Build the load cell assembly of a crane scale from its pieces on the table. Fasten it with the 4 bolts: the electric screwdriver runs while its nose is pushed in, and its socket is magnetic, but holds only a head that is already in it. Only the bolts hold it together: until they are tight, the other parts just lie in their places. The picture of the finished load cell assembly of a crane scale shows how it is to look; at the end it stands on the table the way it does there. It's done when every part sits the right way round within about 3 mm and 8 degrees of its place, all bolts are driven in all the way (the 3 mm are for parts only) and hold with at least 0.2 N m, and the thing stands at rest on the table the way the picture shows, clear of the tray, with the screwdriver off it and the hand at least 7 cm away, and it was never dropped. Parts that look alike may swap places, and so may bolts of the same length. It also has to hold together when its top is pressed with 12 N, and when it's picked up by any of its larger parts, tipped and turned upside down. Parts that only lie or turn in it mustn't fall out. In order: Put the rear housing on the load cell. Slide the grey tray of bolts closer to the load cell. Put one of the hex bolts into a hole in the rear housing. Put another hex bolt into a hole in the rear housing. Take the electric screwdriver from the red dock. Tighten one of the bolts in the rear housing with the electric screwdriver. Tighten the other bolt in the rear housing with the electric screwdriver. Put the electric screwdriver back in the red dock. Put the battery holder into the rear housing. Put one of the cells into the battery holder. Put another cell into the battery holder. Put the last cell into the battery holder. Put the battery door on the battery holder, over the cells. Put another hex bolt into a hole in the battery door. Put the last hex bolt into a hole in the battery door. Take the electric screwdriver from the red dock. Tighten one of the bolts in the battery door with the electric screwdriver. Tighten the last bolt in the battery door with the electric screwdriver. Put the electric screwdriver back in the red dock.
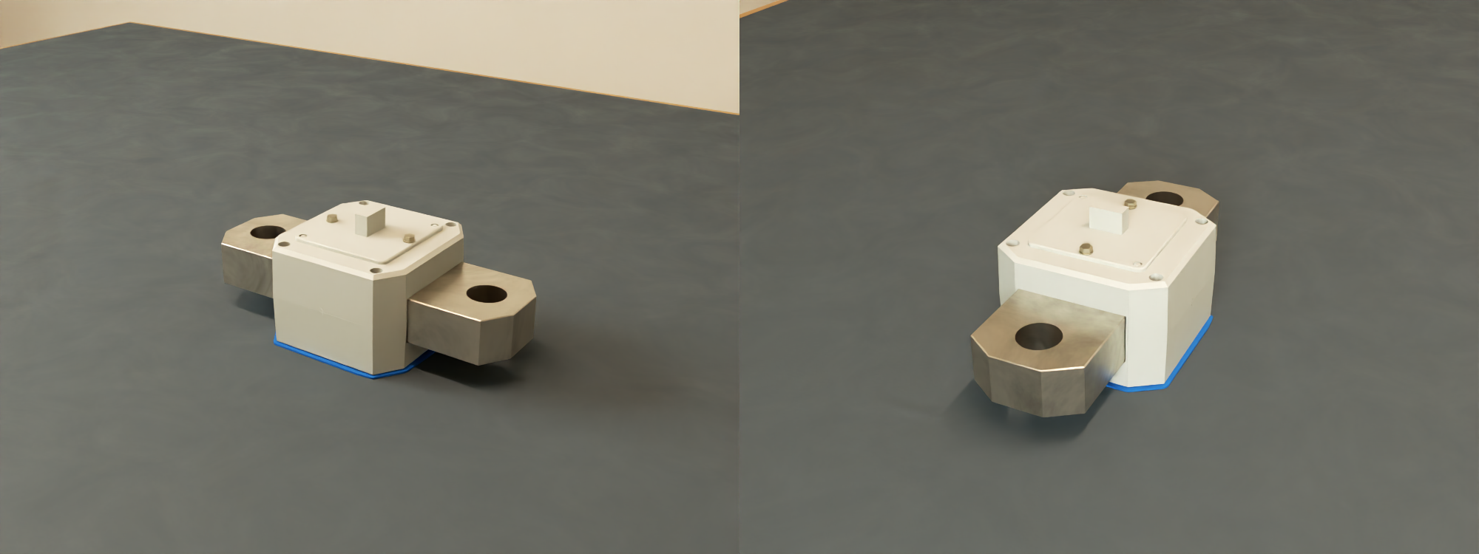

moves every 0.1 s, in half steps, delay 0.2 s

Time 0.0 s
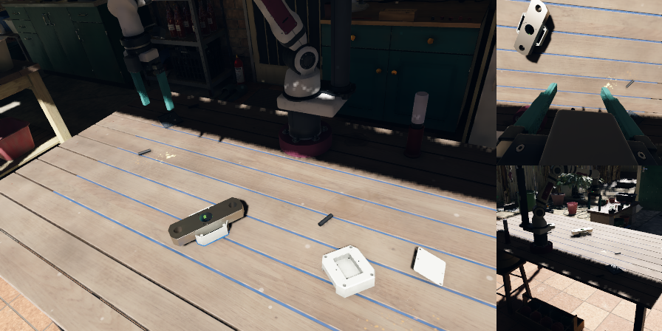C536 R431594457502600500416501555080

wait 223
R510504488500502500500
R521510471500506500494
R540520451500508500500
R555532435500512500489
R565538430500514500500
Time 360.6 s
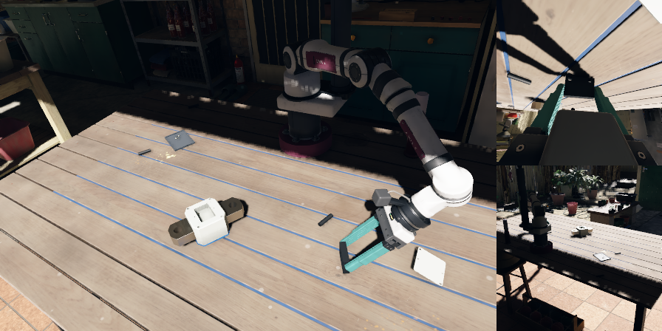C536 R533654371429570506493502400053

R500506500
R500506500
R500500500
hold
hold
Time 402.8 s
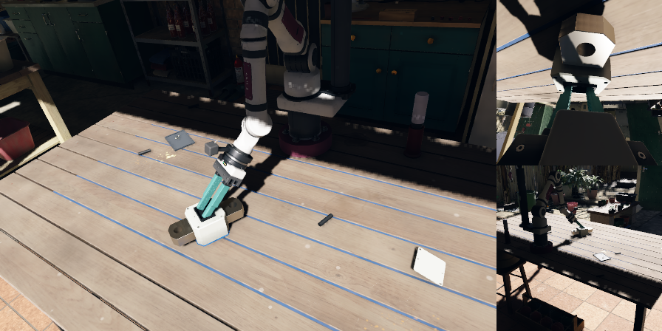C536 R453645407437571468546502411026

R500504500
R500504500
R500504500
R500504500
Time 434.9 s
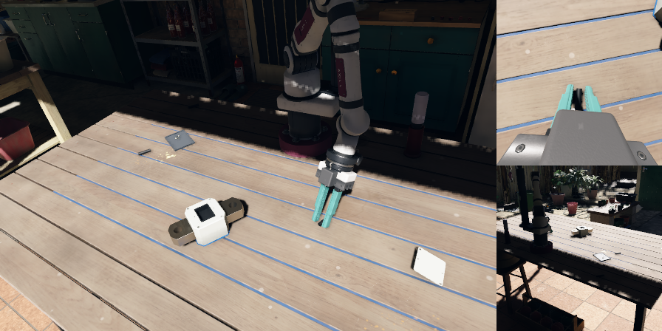C536 R525658400466590472436500576020

hold
R500500500500500500496
hold
hold
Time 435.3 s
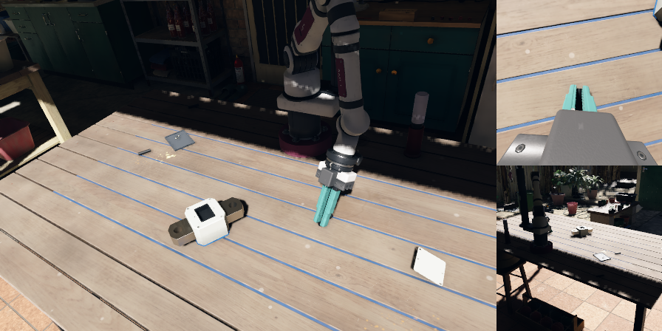C536 R525658400466590472436500576010

R500496500
R500484500
R500474500
R500472500
R502476501
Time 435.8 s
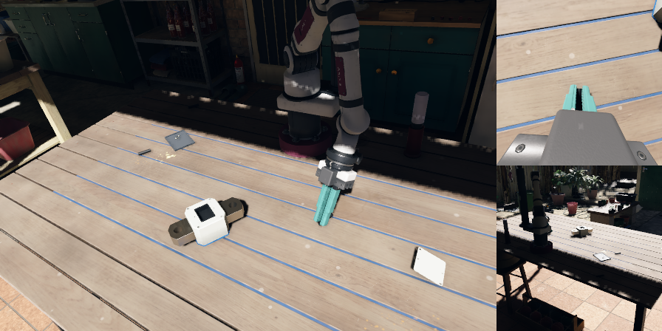C536 R525656400466590472435500576009

hold
hold
hold
hold
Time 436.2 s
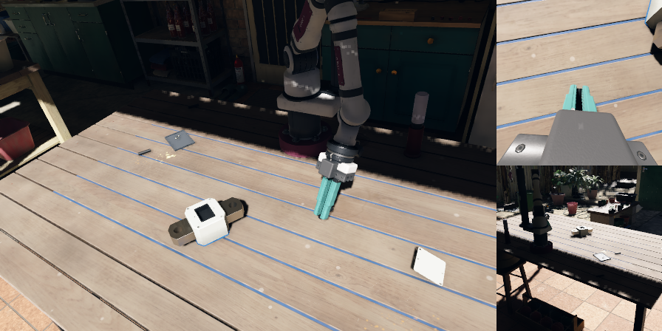C536 R525652400466590472436500576009

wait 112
R494496500501496498500
R485490502503492497500
R480486502506488495500
R480484502506488495500
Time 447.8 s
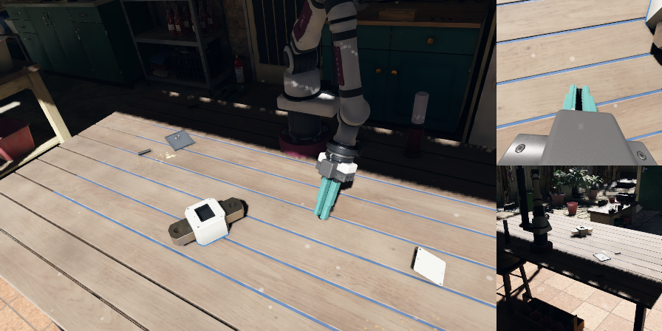C536 R524652400468590472434500575009

R479482502506486495500
R475482501506484493500
R470482502508484494500
R468482503507482496500
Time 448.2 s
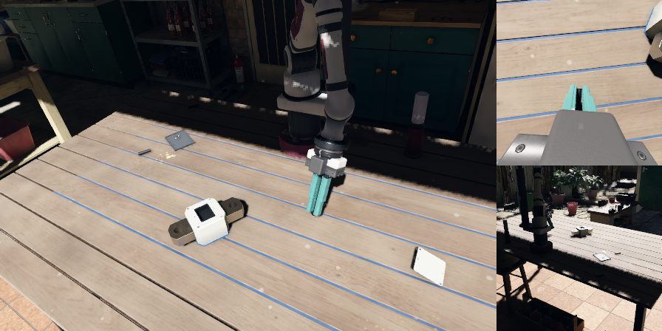C536 R520648401474593473427500568009

R468484503506482495500
R466484502506482495500
R466484502507482498500
R466482500506480500500
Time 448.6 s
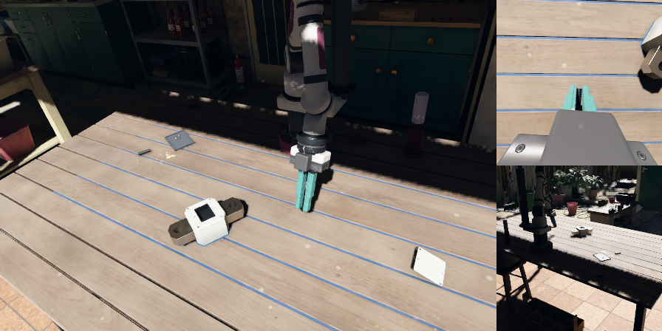C536 R513645401482595474419501559009

R466482502504480499500
R465482504502480499500
R463482506502478499500
R460482503504476499500
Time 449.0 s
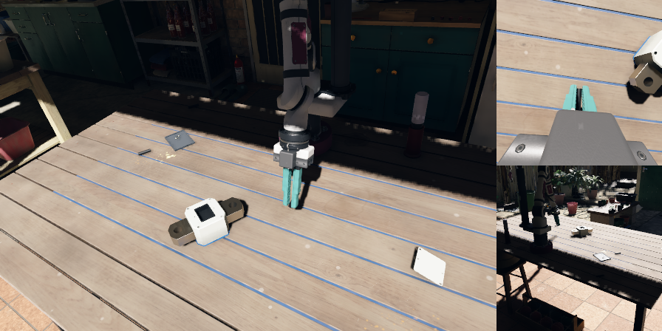C536 R507642402488596476412500547009

R457484504502476501500
R454486507501474502500
R450486508499472502500
R446486507498470501500
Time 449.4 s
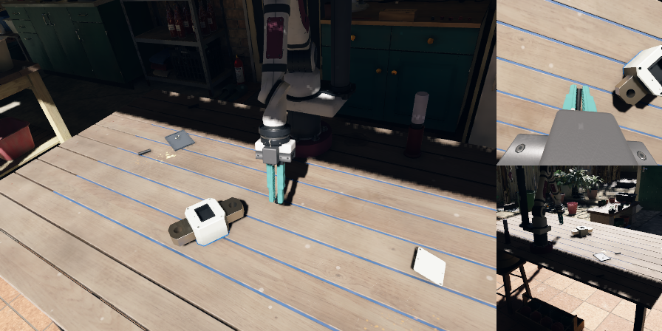C536 R498638403493597475405501531009

R444488506493470502500
R442488506491468503500
R443490504491470503500
R444492504489470503500
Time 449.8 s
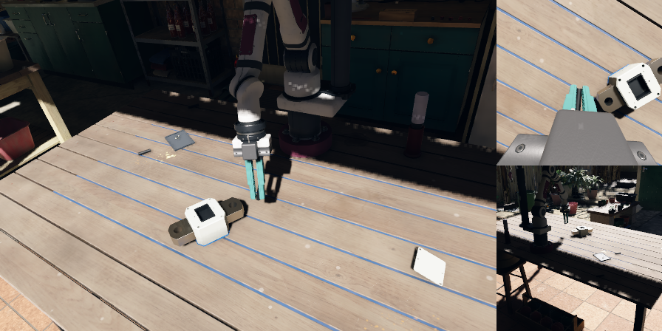C536 R487635404499596471401502510009

R446494505485470500500
R447496503484470499500
R447498503480472498500
R446502505478472498500
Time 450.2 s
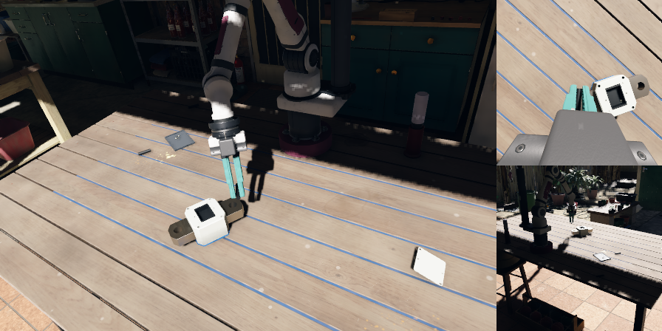C536 R476633405507592462401503488009

R444502504476472497500
R447504503475472494500
R453510503475474493500
R459518504477478493500
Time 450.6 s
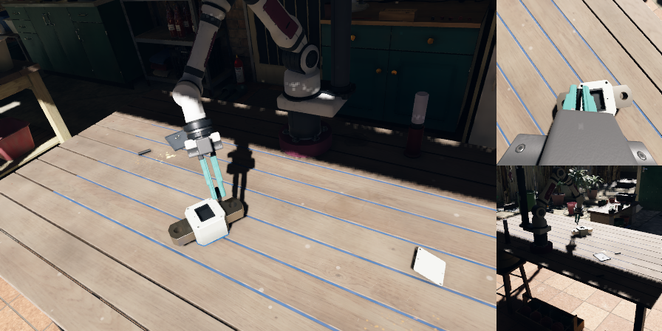C536 R464634406519585450405502468009

R470524503483484495500
R483526501490492497500
R494520500
R498508501500500500500
